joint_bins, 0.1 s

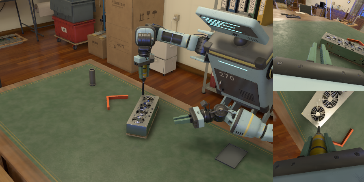R joints 140 67 -94 108 -79 98 -44, 475 -361 194, 1 3 -100, 100 -8 1, 32. L joints 83 29 -69 110 -1 -37 -122, 594 -23 116, 75 -63 -18, -64 -76 0, 12. Torso joints 329. Base. Camera 1561 674 918, -62 -62 -48, -72 70 2

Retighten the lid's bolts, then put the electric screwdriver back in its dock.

128 128 128 128 128 128 128 1 128 128 128 128 128 128 128 28 128 128 128 128
